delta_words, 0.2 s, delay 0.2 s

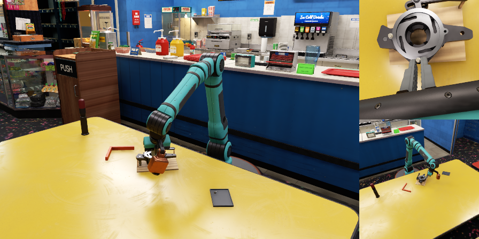R -111 583 1177, -13 88 45, 96 0 27, 8. Base. Camera 1424, 0 33 95, 100 0 0

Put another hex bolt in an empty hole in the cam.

R right 1 down 5 near 1 tipaway 4 tipleft 1 close 8 B500500500
